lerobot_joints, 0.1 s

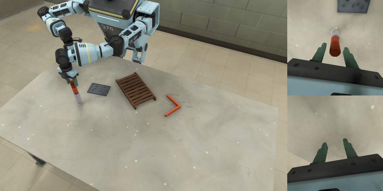R joints 85 64 -77 138 71 -86 107, 339 -243 108, 3 5 -100, 56 82 6, 46. L joints 110 -5 -78 41 -102 95 -135, 623 -1 199, 0 0 -100, 0 100 0, 50. Torso joints 428. Base. Camera 1222 782 1118, -58 -28 -76, -43 90 0
{"right_j1.pos": 85.4, "right_j2.pos": 64.2, "right_j3.pos": -77.1, "right_j4.pos": 137.7, "right_j5.pos": 71.2, "right_j6.pos": -86.4, "right_j7.pos": 106.7, "right_grip.pos": 42, "left_j1.pos": 110.5, "left_j2.pos": -4.9, "left_j3.pos": -78.1, "left_j4.pos": 41.2, "left_j5.pos": -101.9, "left_j6.pos": 95.3, "left_j7.pos": -135.0, "left_grip.pos": 45, "t1.pos": 428.0, "forward.pos": 0.0, "left.pos": 0.0, "turn_left.pos": 0.0}

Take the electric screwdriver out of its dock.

{"right_j1.pos": 85.3, "right_j2.pos": 64.3, "right_j3.pos": -77.1, "right_j4.pos": 137.8, "right_j5.pos": 71.0, "right_j6.pos": -86.3, "right_j7.pos": 106.7, "right_grip.pos": 42, "left_j1.pos": 108.0, "left_j2.pos": -4.8, "left_j3.pos": -79.2, "left_j4.pos": 41.4, "left_j5.pos": -102.8, "left_j6.pos": 92.8, "left_j7.pos": -134.9, "left_grip.pos": 45, "t1.pos": 428.1, "forward.pos": 0.0, "left.pos": 0.2, "turn_left.pos": 0.0}
